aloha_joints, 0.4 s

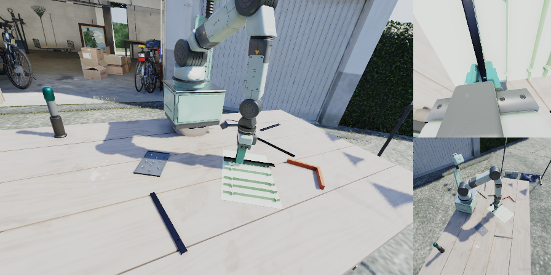R joints -14 53 2 123 -22 5 -22, 361 72 27, 0 0 -100, 85 -52 0, 22. Camera 861 -373 451, -77 43 -47, 43 90 11
[-0.238, 0.925, 0.041, 2.141, -0.381, 0.089, -0.376, 0.23]

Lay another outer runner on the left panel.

[-0.246, 0.868, 0.055, 2.165, -0.346, 0.124, -0.343, 0.28]
